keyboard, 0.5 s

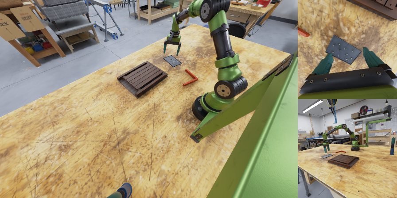R 179 441 771, 0 100 0, -96 0 29, 94. Camera 536, 0 82 57, 100 0 0

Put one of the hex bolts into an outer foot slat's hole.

> a6 f46 w33 e18 x40
